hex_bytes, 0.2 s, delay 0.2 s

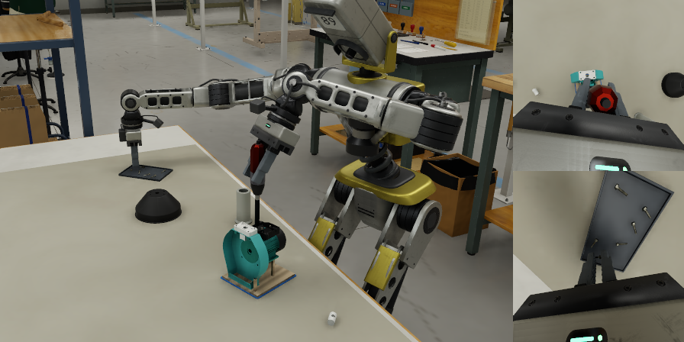R -396 696 1774, 0 100 0, 24 0 -97, 11. L -3 474 1137, -46 86 -24, -46 0 89, 30. Base. Camera 724, 0 38 93, 100 -1 0

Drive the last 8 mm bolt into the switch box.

850855802800800800E8F800800800800800800D0E800800800
